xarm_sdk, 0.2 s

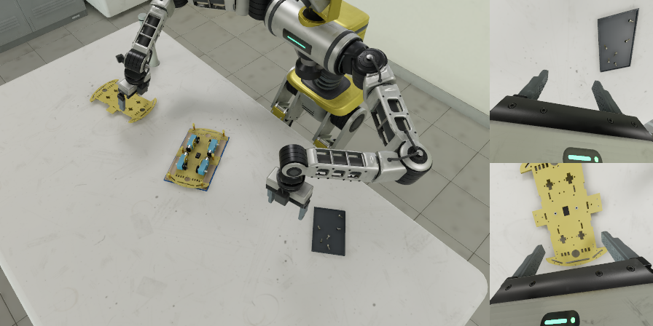R 501 -413 823, 10 -33 -94, -96 -28 0, 109. L 431 309 897, 0 0 -100, -26 97 1, 84. Base. Camera 858 651 1822, -38 -46 -80, -76 65 -1
right.set_servo_cartesian([501.0, -412.6, 823.5, -179.7, -20.0, -74.0])
right.set_gripper_position(839)
left.set_servo_cartesian([430.6, 309.1, 897.0, 179.7, 0.0, -165.0])
left.set_gripper_position(652)
base.move(0.0, 0.0, 0.0)

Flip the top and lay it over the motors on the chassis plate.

right.set_servo_cartesian([502.1, -413.5, 816.5, -179.7, -20.0, -74.0])
